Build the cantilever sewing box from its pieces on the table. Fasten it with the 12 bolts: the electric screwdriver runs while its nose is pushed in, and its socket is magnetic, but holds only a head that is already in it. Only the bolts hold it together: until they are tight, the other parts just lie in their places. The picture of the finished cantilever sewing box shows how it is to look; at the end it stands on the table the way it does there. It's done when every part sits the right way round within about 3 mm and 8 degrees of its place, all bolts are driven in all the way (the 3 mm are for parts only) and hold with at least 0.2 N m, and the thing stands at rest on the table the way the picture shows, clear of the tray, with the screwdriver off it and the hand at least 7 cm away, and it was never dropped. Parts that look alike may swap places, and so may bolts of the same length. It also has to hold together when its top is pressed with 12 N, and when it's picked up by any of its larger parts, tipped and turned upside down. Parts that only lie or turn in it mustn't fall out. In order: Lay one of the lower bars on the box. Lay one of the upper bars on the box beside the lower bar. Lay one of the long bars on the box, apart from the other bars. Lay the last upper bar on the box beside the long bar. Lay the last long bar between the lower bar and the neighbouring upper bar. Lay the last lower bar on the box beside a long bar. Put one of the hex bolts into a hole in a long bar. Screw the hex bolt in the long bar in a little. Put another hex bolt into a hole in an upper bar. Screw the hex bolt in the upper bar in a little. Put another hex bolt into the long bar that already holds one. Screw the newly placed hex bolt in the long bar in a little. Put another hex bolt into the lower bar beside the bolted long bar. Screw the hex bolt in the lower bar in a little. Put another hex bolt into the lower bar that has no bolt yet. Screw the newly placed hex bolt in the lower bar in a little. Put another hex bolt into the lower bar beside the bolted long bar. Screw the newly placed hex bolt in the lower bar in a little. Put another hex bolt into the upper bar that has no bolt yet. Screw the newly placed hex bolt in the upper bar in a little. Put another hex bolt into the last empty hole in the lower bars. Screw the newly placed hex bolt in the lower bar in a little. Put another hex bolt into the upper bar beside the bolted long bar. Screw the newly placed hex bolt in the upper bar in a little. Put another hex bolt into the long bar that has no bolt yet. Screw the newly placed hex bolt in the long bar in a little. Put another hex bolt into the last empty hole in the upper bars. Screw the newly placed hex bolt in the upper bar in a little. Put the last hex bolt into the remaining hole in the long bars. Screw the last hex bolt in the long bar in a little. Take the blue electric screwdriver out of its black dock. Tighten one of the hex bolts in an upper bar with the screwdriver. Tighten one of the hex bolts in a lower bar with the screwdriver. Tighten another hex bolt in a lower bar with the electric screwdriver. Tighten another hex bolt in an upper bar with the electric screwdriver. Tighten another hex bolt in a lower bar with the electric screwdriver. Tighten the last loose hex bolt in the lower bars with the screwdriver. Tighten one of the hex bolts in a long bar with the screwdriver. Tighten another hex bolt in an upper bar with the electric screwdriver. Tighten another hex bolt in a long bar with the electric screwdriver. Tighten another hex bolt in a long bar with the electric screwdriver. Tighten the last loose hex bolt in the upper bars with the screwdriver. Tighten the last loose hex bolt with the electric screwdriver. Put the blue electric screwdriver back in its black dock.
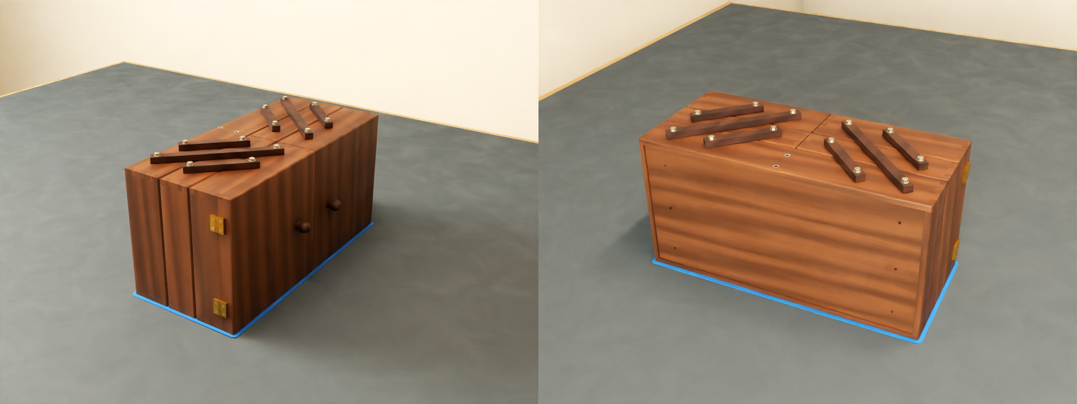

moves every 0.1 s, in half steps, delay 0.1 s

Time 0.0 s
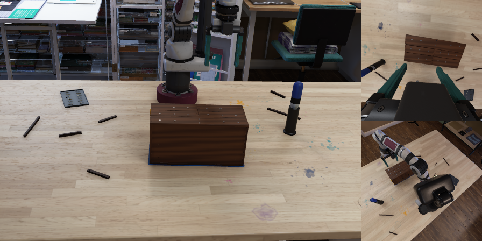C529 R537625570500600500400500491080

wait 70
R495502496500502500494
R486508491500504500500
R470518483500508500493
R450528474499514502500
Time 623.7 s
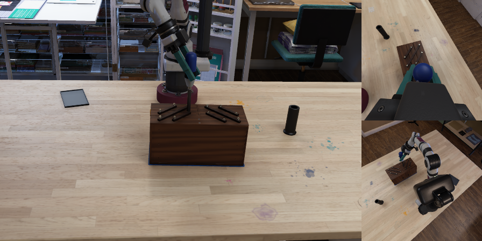C529 R517633562554582480465500407035

hold
hold
hold
hold
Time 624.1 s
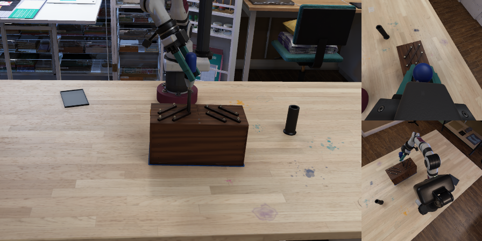C529 R517633562554582480464501407035

R500508500
hold
hold
hold
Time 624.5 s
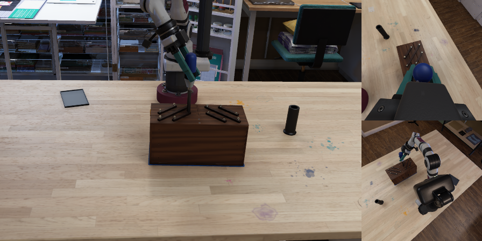C529 R517633562554582480464501407035

R502508501
hold
hold
hold
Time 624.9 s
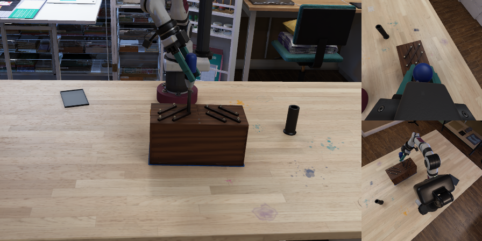C529 R517633562554582480465500407035

hold
R500508500
hold
hold
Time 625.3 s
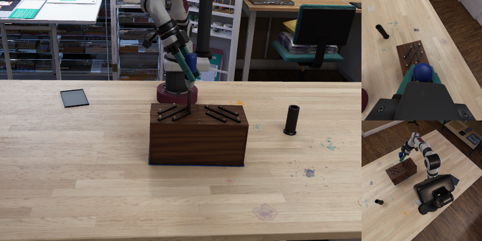C529 R517634562554582480465500407035

hold
R500508500
hold
hold
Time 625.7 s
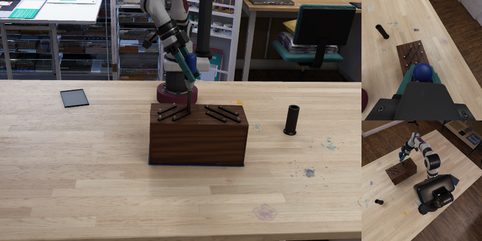C529 R517634562554582480465500407035

hold
hold
hold
hold
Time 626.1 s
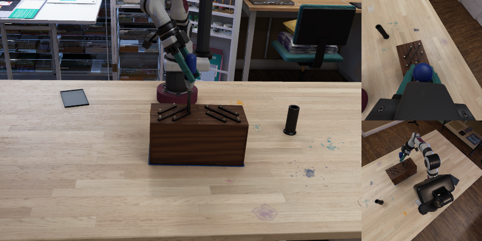C529 R517634562554582480465500407035

hold
hold
hold
hold
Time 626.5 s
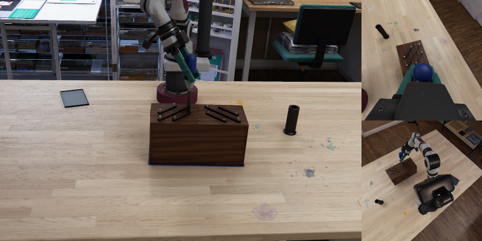C529 R517634562554582480465500406035

R500506500500502500500
R500506500
hold
hold
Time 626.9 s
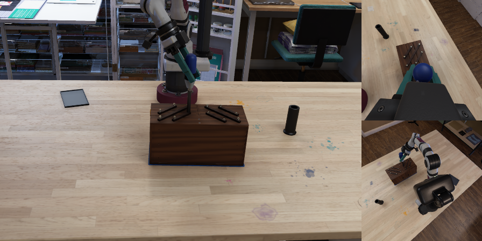C529 R517634562554582480464500407035

hold
hold
hold
hold
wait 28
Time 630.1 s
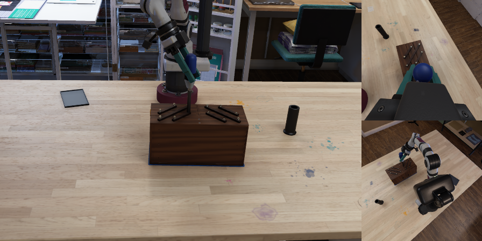C529 R517634562554582480464500407035

R500504500
R500500500
R500496500
R497490501
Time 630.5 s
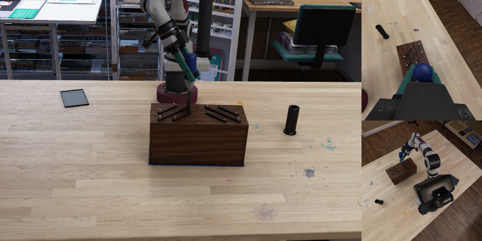C529 R517633562554582480464500407035

R494484504
R485474514
R472472526
R461476537
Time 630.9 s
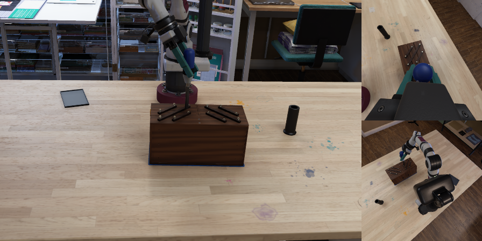C529 R515630564554582479464500407035

R457482544
R463490538
R474498525
R486500514
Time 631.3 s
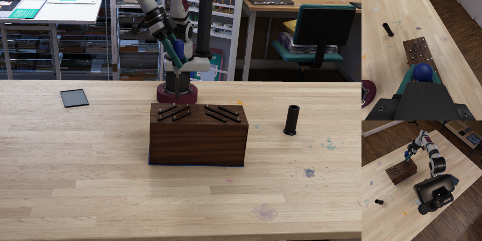C529 R507627572554582479464500407035

hold
hold
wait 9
R500500500
R498504499
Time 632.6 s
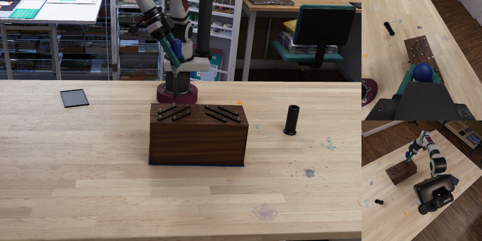C529 R506627573554582480464500407035

R498510499
R498512499
R500512500
R499510502
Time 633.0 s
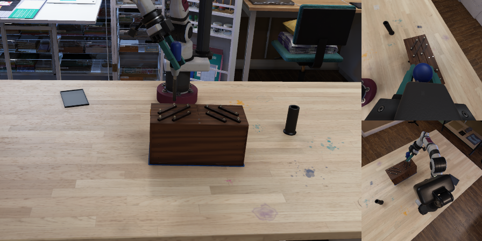C529 R505629573554582480464500407035

R499506502
R498504499
hold
R500502500
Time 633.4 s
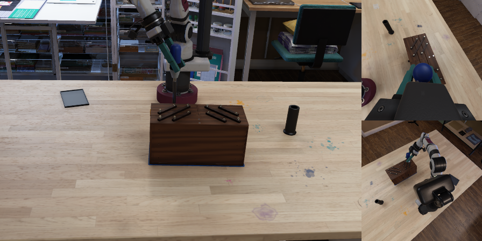C529 R505631573554582480464500407035

R500504500
R500504500
R500506500
R502508501
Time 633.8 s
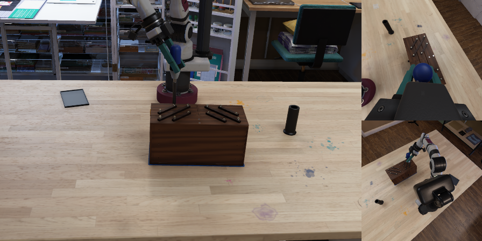C529 R505632573554582480464500407035

R502508501
hold
R500508500
R500508500
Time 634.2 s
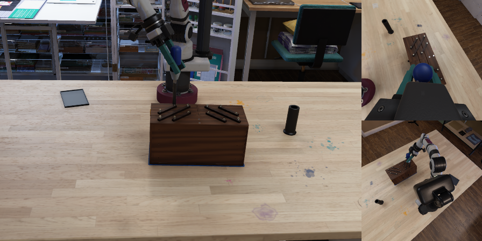C529 R506632573554582480464500407035

R500508500
hold
R500508500
hold
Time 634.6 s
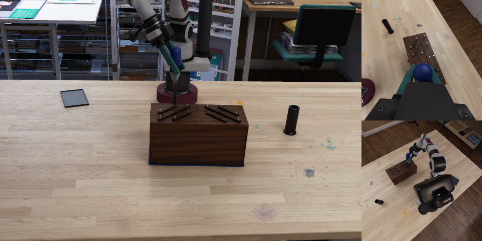C529 R505633573554582480464500407035

hold
hold
hold
hold
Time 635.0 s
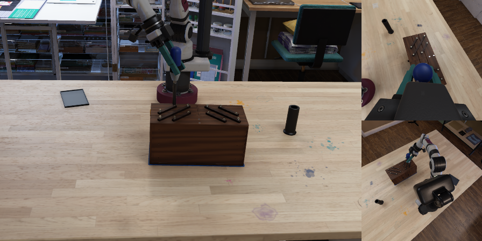C529 R505633573554582480464500407035

R500508500
hold
hold
hold
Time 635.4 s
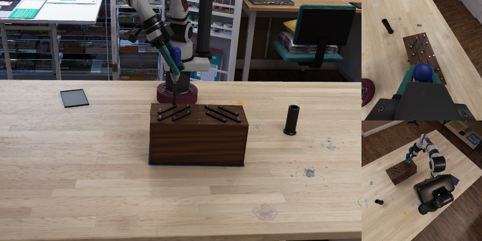C529 R505633572554582480464500407035

hold
R500508500
hold
hold
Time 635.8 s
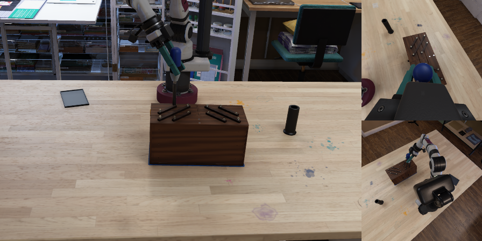C529 R505633572554582480464501407035

hold
R500508500
hold
hold
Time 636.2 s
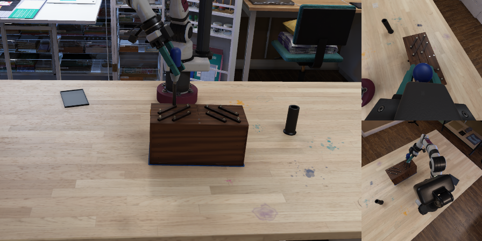C529 R505634572554582480464501407035

hold
R500508500
hold
hold
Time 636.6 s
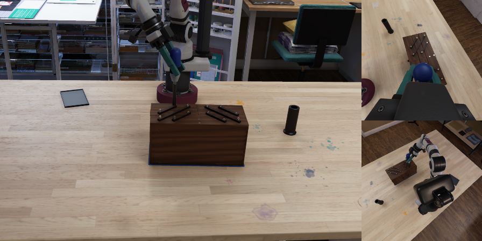C529 R505634572554582480464501407035

hold
hold
hold
hold
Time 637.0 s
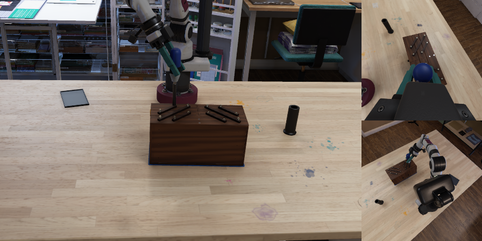C529 R505634572554582480464501407035

hold
hold
hold
hold
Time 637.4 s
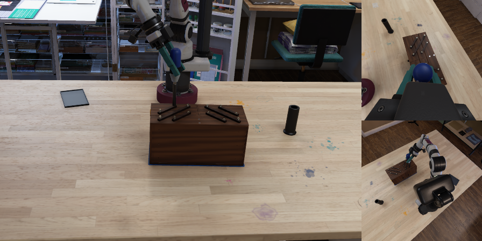C529 R505634572554582480464501407035

hold
hold
hold
hold
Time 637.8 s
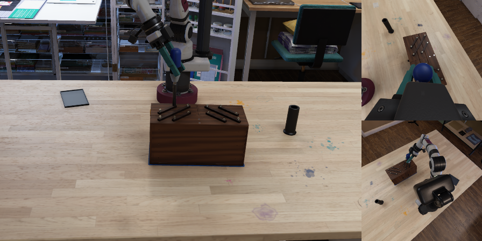C529 R505634572554582480465500406035

hold
hold
R500502500
R500498500
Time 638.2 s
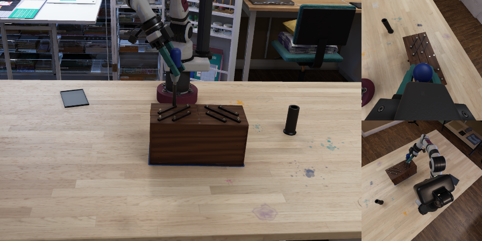C529 R505634572554582480464500407035

R500494500
R499488497
R496478494
R483472483
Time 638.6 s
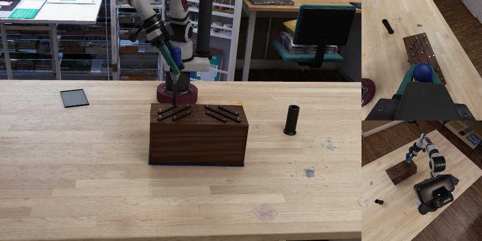C529 R505631572554582480464500407035

R472472471
R463478461
R459486455
R464496464
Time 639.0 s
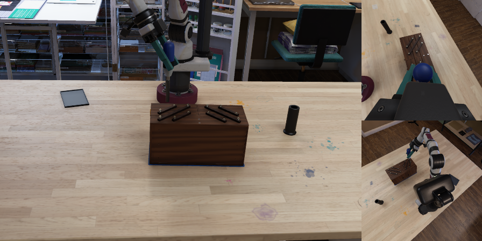C529 R498627564554582481465501406035

R475500476
R485500488
hold
hold
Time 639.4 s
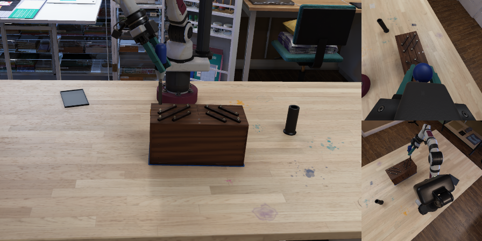C529 R494627561554582480464500407035

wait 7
R500500500
R500504500
R500508500
R500512500
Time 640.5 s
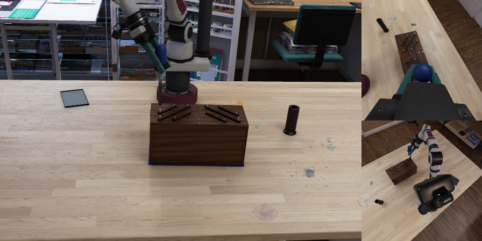C529 R494628561554582480464500407035

R500512500
R500510500
R498508499
R498506499
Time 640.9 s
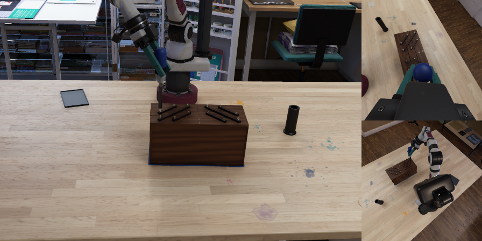C529 R494631561554582480464500407035

hold
R500502500
R500502500
R500504500
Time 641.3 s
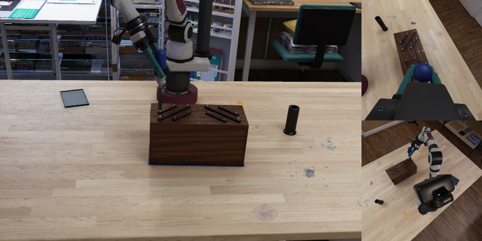C529 R494631561554582480464500407035

hold
R500506500
R502508501
R500508500
R500508500
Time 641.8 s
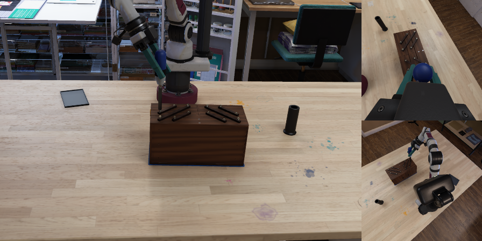C529 R494632561554582480464500407035

R500510500
R501510498
hold
R500510500
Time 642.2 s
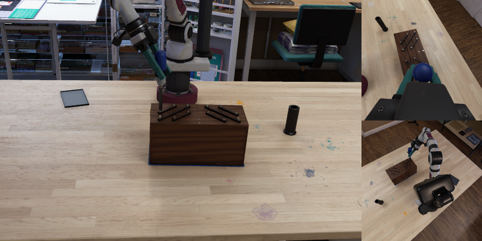C529 R494632561554582479464500407035

hold
hold
hold
R502510501
